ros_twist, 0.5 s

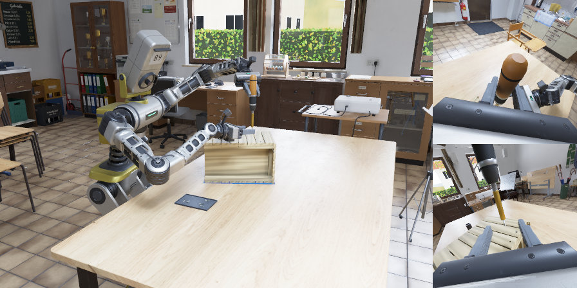R 534 70 253, 63 77 -11, 77 -64 0, 56. L 555 84 412, 44 -74 -51, -86 -51 0, 30. Base. Camera 846 -1460 662, -27 92 -29, 96 28 0

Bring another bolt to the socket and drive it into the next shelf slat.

right_twist: {linear: {x: -0.039, y: -0.047, z: 0.001}, angular: {x: 0.00, y: 0.00, z: 0.00}}
right_gripper: {position: 0.070}
left_twist: {linear: {x: 0.004, y: 0.000, z: -0.063}, angular: {x: 0.00, y: 0.00, z: 0.00}}
left_gripper: {position: 0.000}
cmd_vel: {linear: {x: 0.000, y: 0.000}, angular: {z: 0.000}}
